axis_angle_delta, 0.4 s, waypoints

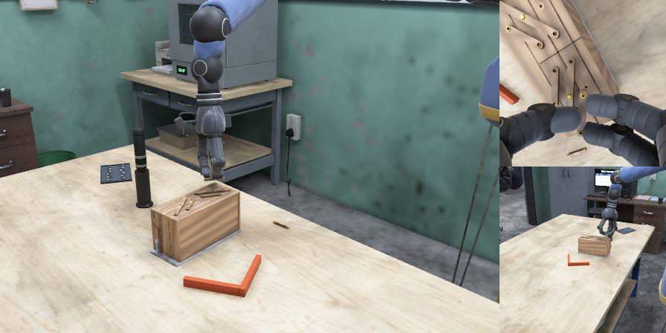R 709 -502 140, 7 20 -98, -31 -93 -21, 1, tips 0 -13 159, 15 11 160, -15 11 160. Base. Camera 1244 434 593, -53 -77 -37, -83 56 0

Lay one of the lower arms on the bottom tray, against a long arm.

position: 0.1 0.2 -1.0; rotation: -0.73 0.38 -0.57 0.5; gripper: 0.0; thumb: 0.0 0.4 -0.3; index: 0.0 -0.3 -0.1; middle: 0.0 -0.3 -0.1
base: 0.0 0.0 0.0
